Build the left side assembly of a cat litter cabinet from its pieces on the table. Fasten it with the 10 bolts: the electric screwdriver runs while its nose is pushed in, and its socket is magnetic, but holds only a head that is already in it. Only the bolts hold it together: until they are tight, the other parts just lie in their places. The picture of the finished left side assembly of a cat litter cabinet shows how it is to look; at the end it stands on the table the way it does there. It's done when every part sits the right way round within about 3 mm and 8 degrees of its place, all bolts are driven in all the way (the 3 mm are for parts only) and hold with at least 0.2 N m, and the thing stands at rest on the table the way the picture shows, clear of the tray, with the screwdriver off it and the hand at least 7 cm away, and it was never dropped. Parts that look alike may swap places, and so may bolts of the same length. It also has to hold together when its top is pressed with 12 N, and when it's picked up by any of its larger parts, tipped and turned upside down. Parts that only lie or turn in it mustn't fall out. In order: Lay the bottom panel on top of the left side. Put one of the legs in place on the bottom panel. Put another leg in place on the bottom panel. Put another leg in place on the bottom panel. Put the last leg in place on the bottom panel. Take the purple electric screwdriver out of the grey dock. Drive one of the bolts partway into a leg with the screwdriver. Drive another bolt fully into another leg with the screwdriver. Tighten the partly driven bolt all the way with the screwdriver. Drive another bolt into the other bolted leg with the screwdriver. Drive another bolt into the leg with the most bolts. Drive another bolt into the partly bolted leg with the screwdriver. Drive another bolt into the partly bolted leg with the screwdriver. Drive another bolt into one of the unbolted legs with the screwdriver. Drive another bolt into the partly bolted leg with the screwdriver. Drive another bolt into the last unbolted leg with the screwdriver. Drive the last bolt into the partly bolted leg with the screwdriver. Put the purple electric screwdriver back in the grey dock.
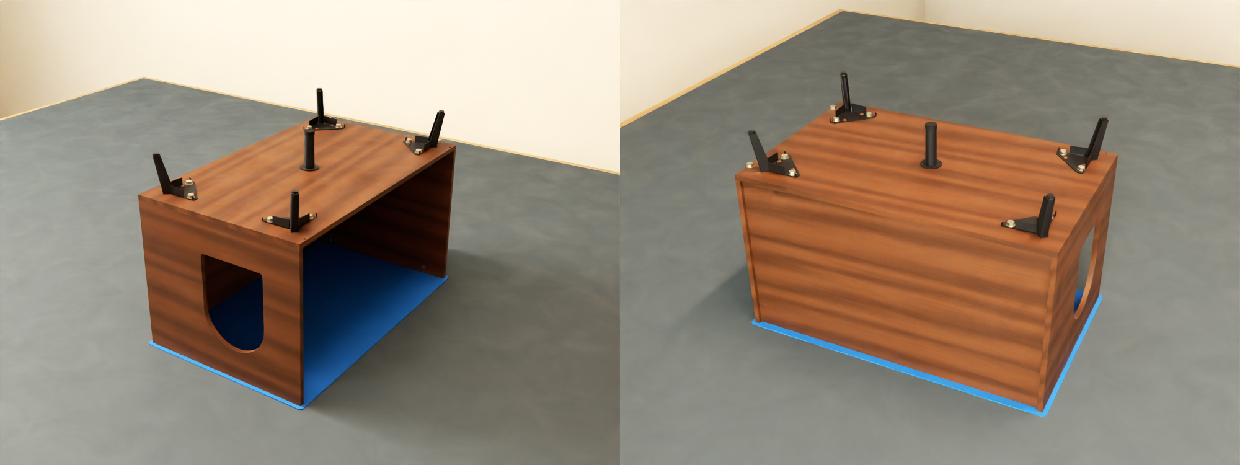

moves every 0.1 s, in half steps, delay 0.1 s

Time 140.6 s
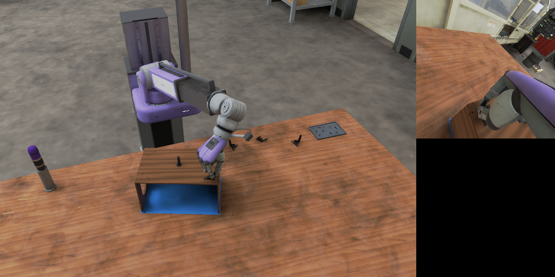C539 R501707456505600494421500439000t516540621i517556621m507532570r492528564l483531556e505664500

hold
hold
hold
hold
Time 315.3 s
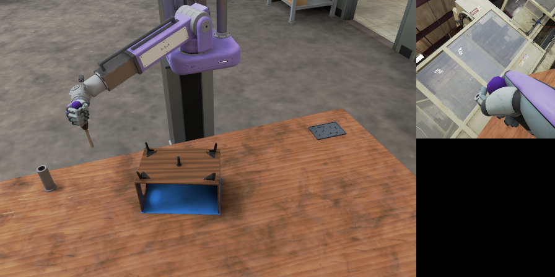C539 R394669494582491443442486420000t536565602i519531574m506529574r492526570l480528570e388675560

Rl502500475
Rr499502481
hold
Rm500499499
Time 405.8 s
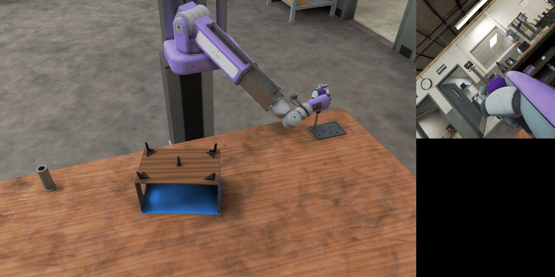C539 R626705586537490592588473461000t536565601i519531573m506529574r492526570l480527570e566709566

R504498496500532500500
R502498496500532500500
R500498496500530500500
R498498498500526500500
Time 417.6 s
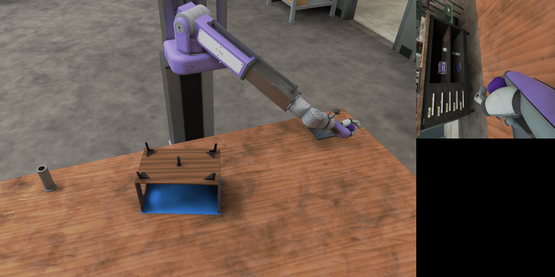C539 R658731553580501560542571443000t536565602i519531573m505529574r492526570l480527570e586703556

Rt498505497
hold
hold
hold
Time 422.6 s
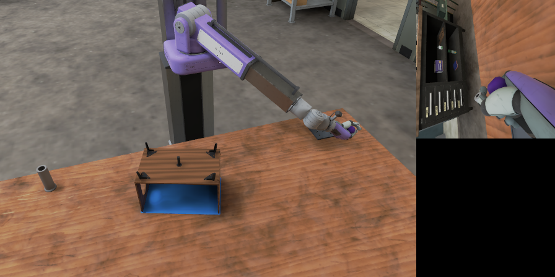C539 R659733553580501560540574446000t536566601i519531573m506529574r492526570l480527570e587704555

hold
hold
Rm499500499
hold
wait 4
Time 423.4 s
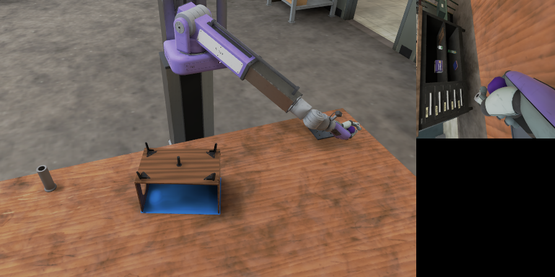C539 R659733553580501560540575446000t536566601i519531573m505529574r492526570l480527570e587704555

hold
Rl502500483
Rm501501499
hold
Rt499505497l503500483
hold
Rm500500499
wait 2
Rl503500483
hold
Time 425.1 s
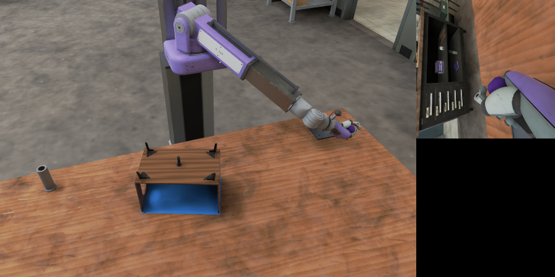C539 R658731553580501560542571444000t537566601i519531573m506529574r491526570l480527570e586703556

R496488502498498492500
R498496502502498496500l504500483
R498498502502498498500
Rt497506497r500503484
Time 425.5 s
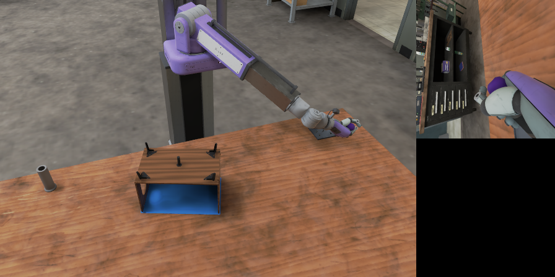C539 R658729554579498561545570444000t537566601i519531573m505529574r491526570l480527570e585704555

R496498502
Ri500499486m501500499
R496498504
R496498502500500500500l503500483
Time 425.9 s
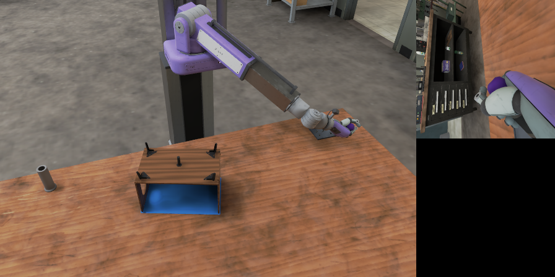C539 R657729554579497561545570445000t536566602i519531573m506529574r492526570l480527570e585704556

hold
R498502500502500502500
R500506500504500506500t498505497
R502510498506500508500
R502512498506500508500
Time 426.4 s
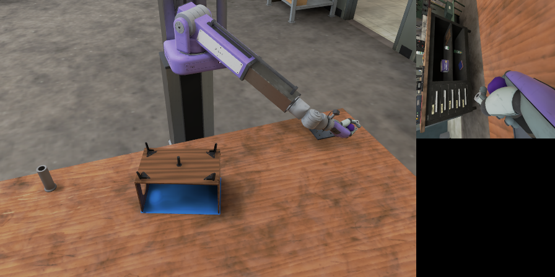C539 R658731553579498561544572447000t536566602i519531573m506529574r492526570l480527570e586704554

R500506498
R498498500502500502500i501499486
hold
hold
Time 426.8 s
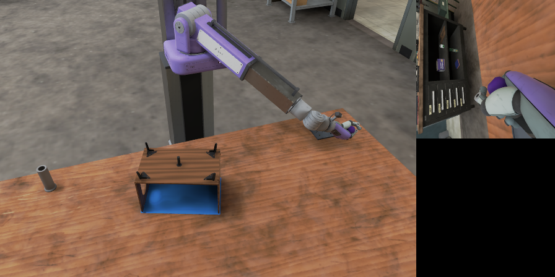C539 R658732553579498561542575449000t536566602i519531573m506529574r492526570l480527570e587705554

hold
hold
hold
hold
Rm499501499l503500483
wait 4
R498494500
R500492500m501500499
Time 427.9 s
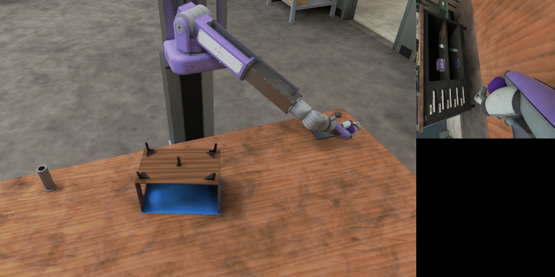C539 R658732553579498561542575449000t536566602i519531573m505529574r492526570l480527570e587705554

R500490498
R500484500498500500500m501499499
R496470502494500496500
R494458506489500491500
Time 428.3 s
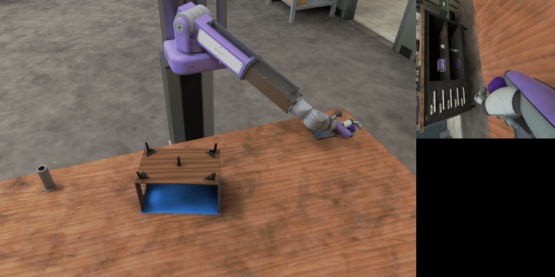C539 R659729553579498562543573448000t536566602i519531573m506529574r492526570l480527570e587702554

R490454509487500489500
R490462509489500491500
R492478504494500494500
hold
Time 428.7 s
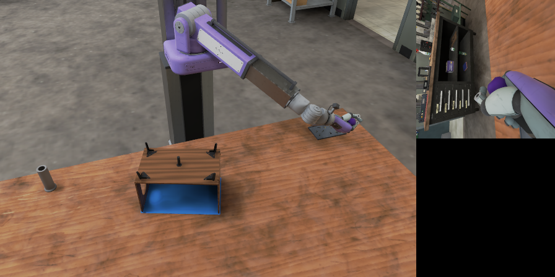C539 R657722554579496562548566443000t536565602i519531573m506529574r492526570l480527570e584699556

R498496500
hold
Rm499500499
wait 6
Rm501500499
hold
hold
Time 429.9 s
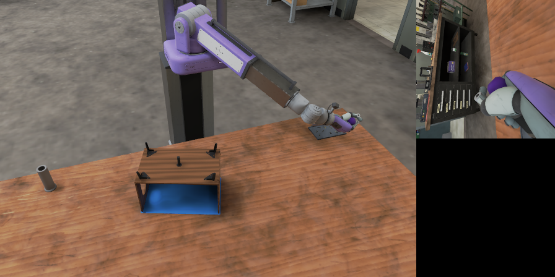C539 R657722554579496562548566443000t536566602i519531573m506529574r492526570l480527570e584699556

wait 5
Rt498504498
Ri502499486
hold
hold
Rt498505497
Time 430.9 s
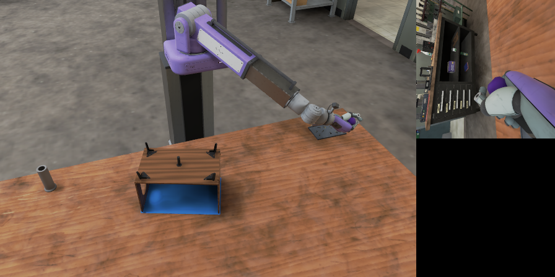C539 R657722554579496562548566443000t536565602i519531573m505529574r492526570l480527570e584699556

hold
Ri501499486m499501499
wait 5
Ri500499486m501500499
hold
hold
Rm500499499
hold
hold
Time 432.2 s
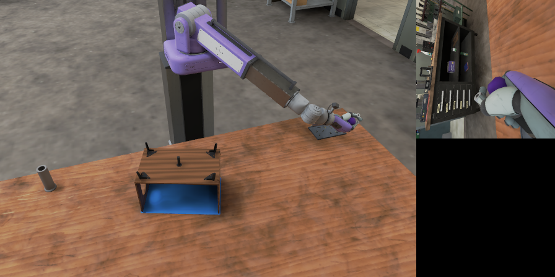C539 R657722554579496562548566443000t536565602i519531573m506529574r492526570l480527570e584699556

hold
R498492500
R498480498
R494468492498502502500
R483464483494504500500t498506497
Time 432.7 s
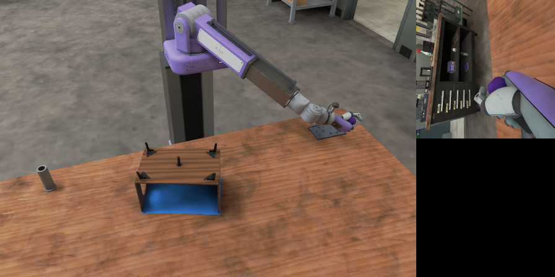C539 R657720554579496562548566443000t536565602i519531573m506529574r492526570l480527570e584696556

R466464472490508499500
R452462463488512497500
R437460455486514497500i501499487
R427460452484516497500r500503483
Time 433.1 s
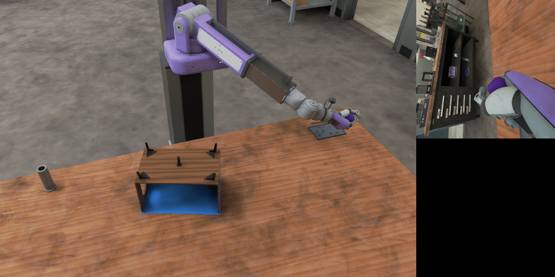C539 R650713547582499557545561435000t536565602i519531573m506529574r492526570l480527570e575690554

R419460448482518497500
R417458447482520497500
R417458447482520497500
R415460447482520497500t498506496
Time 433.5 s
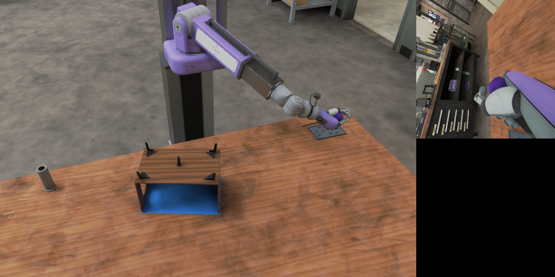C539 R634705536589503545538551423000t536565602i519531574m506529574r492526569l480527570e559684554

R413462449482520497500
R415464449482518497500
R417462447482518497500
R417462443482518495500
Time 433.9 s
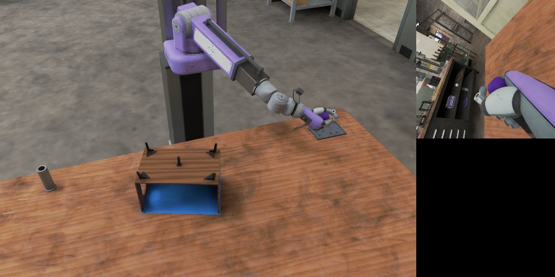C539 R617698524594506533528539412000t536565602i519531574m506529574r492526569l480527570e545680553

R419462442484518495500
R419462440484518495500
R417460441484518497500m500500499
R415460441484518497500
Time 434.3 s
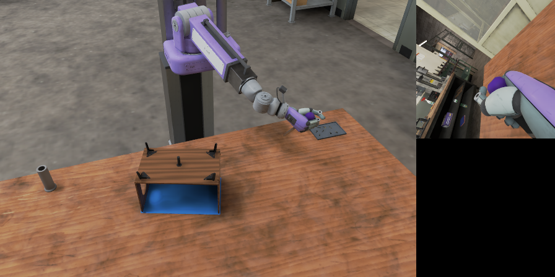C539 R600691511598506520518527405000t536565602i519531574m506529574r492526569l480527570e532676549

R415460443484518497500
R415460443484520497500
R417460447486520497500
R417458445486520497500
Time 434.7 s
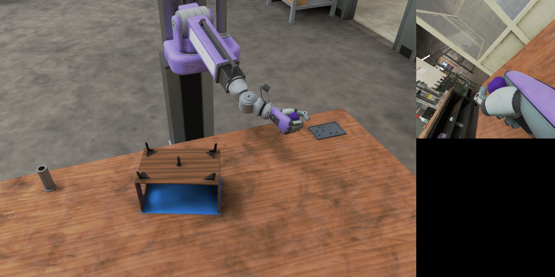C539 R583683499600505506506515401000t536565602i519531574m506529574r492526569l480527570e520673546

R419458444486520499500m500501500
R417460445484520499500
R417460445484520499500
R423462442484518497500m500500499
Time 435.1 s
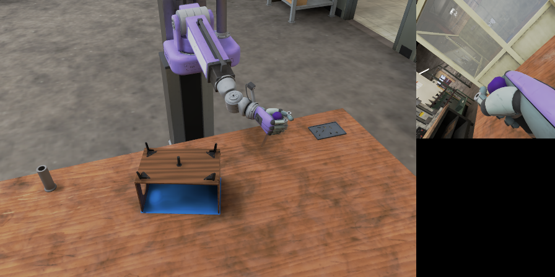C539 R566675486600504492492504400000t536565602i519531574m506529574r492526569l480527570e510670541

R425462440484518497500
R421460440484518497500
R419458440484520497500
R421460440484518497500t498505497
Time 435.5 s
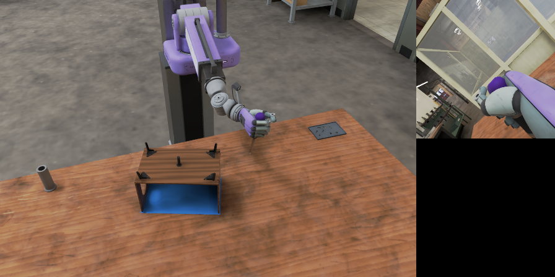C539 R552668475598501482482494402000t536565602i519531574m506529574r492526569l480527570e503668536

R423462442482518497500
R423462444482518497500
R425466448484518497500
R429472454486516497500
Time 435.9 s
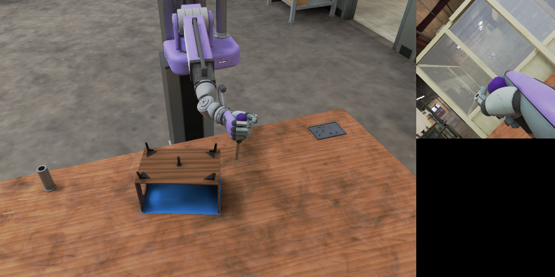C539 R534660461595495469468481407000t536565602i519531573m506529574r492526569l480527570e491667526

R436480462488514497500m500499499
R444488469490512499500
R461500476492508498500
R473512483
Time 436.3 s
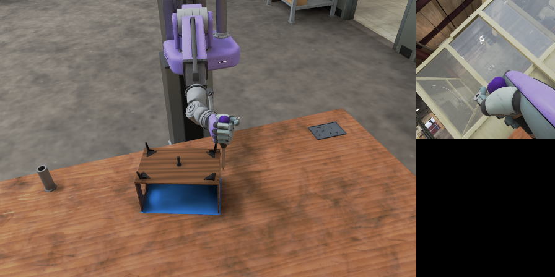C539 R521656453592490461460474412000t536565602i519531573m506529574r492526569l480527570e485668520

R485520489498504500500
R492522494500502500500
R496514496r500503484
Rm500500499
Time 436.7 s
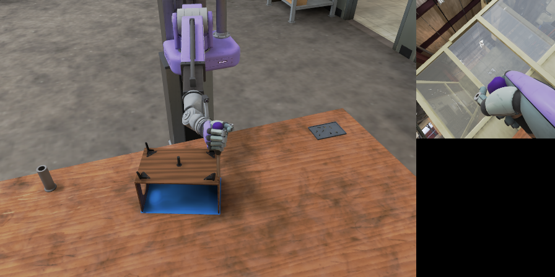C539 R518661450591489460458473413000t536565602i519531573m506528574r492526569l480527570e484672518

R498500502
hold
hold
hold
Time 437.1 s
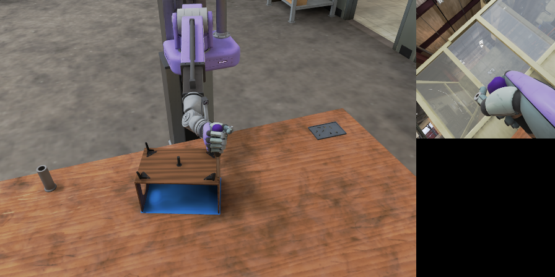C539 R518661450591489459458473413000t536565602i519531573m506529574r492526570l480527570e484673518

hold
hold
hold
Rm500501499
hold
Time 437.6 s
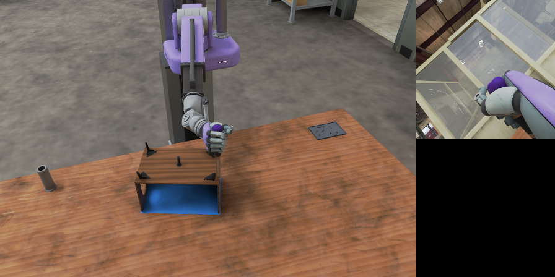C539 R518661450591489459458473413000t536565602i519531573m506529574r492526570l480527570e484673518

hold
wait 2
Rm500500499
hold
hold
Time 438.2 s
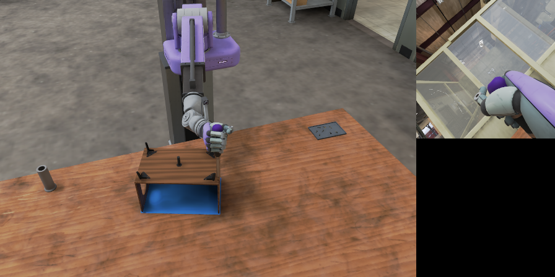C539 R518661450591489459458473413000t536565602i519531573m506529574r492526570l480527570e484673518

hold
Rm500499499
Rr499503484
hold
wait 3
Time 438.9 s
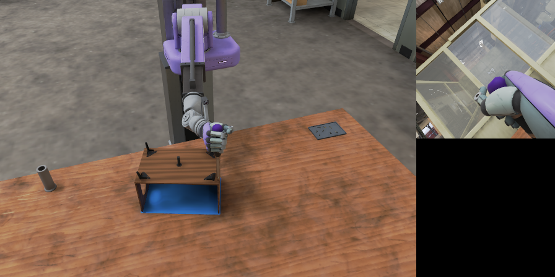C539 R518661450591489459458473413000t536565602i519531574m505529574r491526570l480527570e484673518

hold
hold
Rr500503484
hold
Rm500500499
Rl504500483
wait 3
Rt497505497
hold
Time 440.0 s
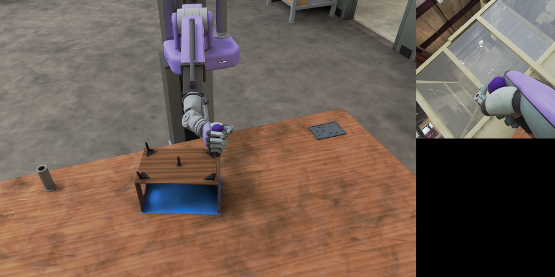C539 R518661450591489459458473413000t536565602i519531573m505529574r492526570l480527570e484673518

Rl503500483
Rm500501499
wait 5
Rt498505497
R500500502m500500498
R500502502
R500502500m500499499
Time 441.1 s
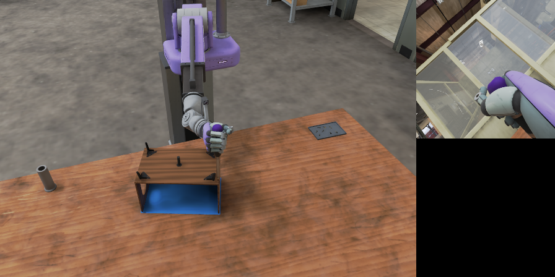C539 R518662450591489459458473413000t536565601i519531574m505529574r492526570l480527570e484673518

R500502500
R498502502
R498500502
R498498502
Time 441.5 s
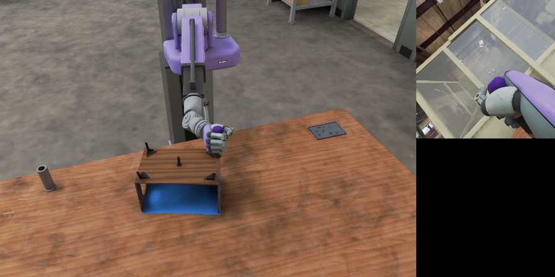C539 R518663450591489459458473413000t536565601i519531574m505529574r492526570l480527570e484674518

R500498502r500503484
R500498502
hold
R498498500
hold
R498498502
hold
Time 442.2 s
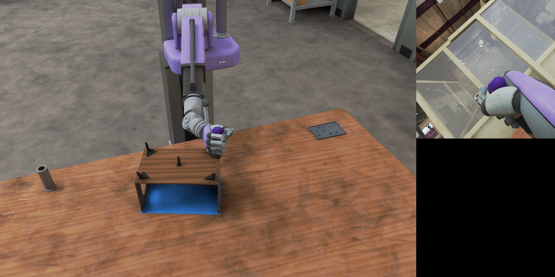C539 R518663449591489459458473413000t536565601i519531574m505529574r492526570l480527570e484674518

Rt499505497
hold
hold
hold
Rl503500483
Rm500500498
hold
hold
hold
hold
hold
Rt498505497
Rm500500499
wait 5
Rt497505497
hold
hold
hold
hold
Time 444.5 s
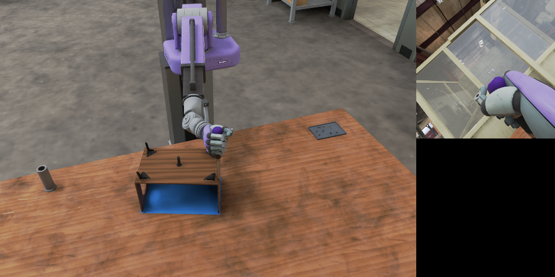C539 R518663449591489459458473413000t536566601i519531574m505529574r492526570l479527570e484674518

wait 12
Rm500501500
hold
hold
hold
Rt498505497m500500499
hold
hold
Rm500499499
hold
hold
hold
R498498502
R498498504
R496498504
R496496504l504500483
R498496502
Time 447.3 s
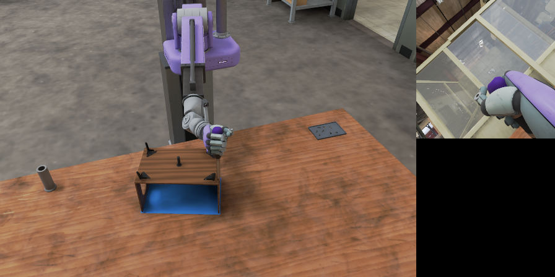C539 R518664450591489459458473413000t536566601i519531573m505529574r492526570l480527570e483675518

Rt499505497
R500496500
R502496500l503500483
Rm501500498
hold
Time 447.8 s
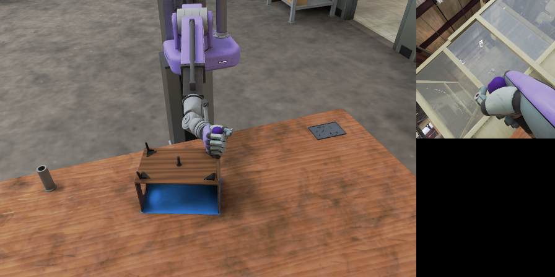C539 R518663449591489459458473413000t537566601i519531573m505529574r492526570l480527570e484674518

hold
Rm500500499
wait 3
Rt498505498
Rm499500499
hold
hold
Rt497506497
R498498504
hold
hold
R498498502
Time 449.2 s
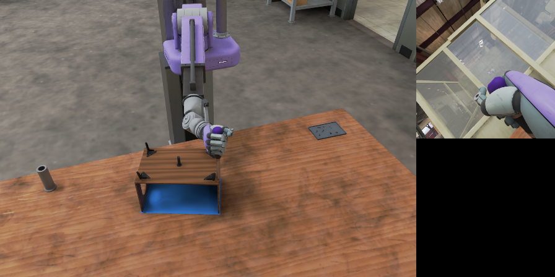C539 R518664450591489459458473413000t536565602i519531574m505529574r492526570l480527570e484675518

R500500502t498506496m501500499
R500500502
R500500502
R500500502
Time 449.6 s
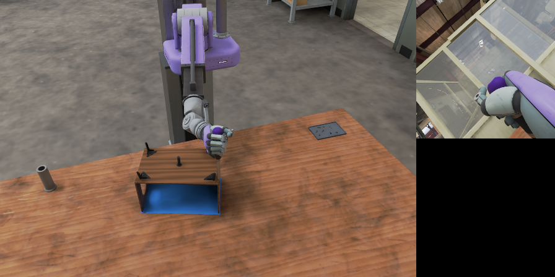C539 R519664450591489459458473413000t536565602i519531573m506529574r492526570l480527570e484675518

R500500502
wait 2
R498498502
hold
Rm499500499
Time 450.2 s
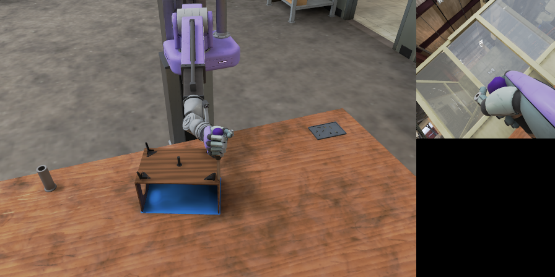C539 R519665450591489459458473413000t536565602i519531573m505529574r492526570l480527570e484676518

hold
hold
R500498502
hold
hold
R498498502
Rm501500499
R498498504
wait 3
